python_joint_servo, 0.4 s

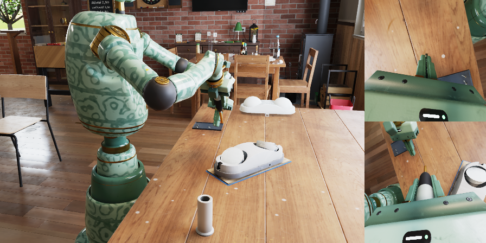R joints 59 53 -58 120 100 -79 17, 449 -134 215, 20 54 -82, 90 -43 -6, 30. L joints 61 23 -71 77 111 -92 -61, 466 56 61, -24 -39 -89, -73 67 -10, 2. Torso joints 335. Base. Camera 285 -1315 542, 1 95 -32, 100 -2 -2
right.servo_j([1.032, 0.924, -1.007, 2.099, 1.751, -1.376, 0.297])
right.gripper.move(0.030)
left.servo_j([1.065, 0.402, -1.247, 1.340, 1.939, -1.613, -1.060])
left.gripper.move(0.002)
torso.move(0.335)
base.move(0.000, 0.000, 0.000)

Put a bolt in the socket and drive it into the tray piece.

right.servo_j([1.018, 0.901, -1.016, 2.082, 1.720, -1.364, 0.292])
right.gripper.move(0.000)
left.servo_j([1.051, 0.299, -1.191, 1.189, 2.007, -1.527, -0.973])
left.gripper.move(0.000)
